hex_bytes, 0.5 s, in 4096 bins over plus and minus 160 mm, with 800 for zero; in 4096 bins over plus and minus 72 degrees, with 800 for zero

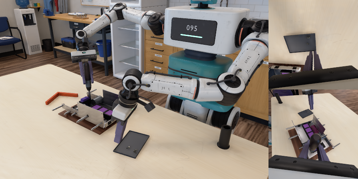R -244 433 1047, 20 76 -62, -95 0 -31, 30. L -67 519 679, -23 97 9, -36 0 -93, 6. Base. Camera 577, 0 42 91, 100 1 0

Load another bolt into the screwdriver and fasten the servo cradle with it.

7F3800810800800800FFF800800800800800800EFF800800800
